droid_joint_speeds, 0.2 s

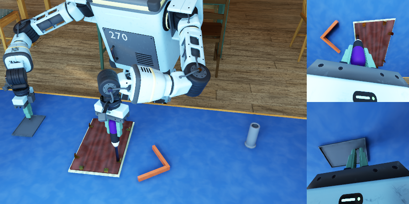R joints 71 56 -72 95 68 -78 -72, 464 -351 31, 0 0 -100, -94 -35 0, 10. L joints 86 29 -66 87 69 -102 52, 534 167 171, -1 1 -100, 0 -100 -1, 32. Torso joints 462. Base. Camera 1200 628 878, -74 -34 -59, -42 91 0

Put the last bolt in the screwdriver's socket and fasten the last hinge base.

[0.09, 0.04, -0.13, 0.03, 0.04, 0.05, -1.94, 0.91, 0.00, 0.00, 0.00, 0.00, 0.00, 0.00, 0.00, 1.00, 0.000, 0.000, 0.000, 0.00]
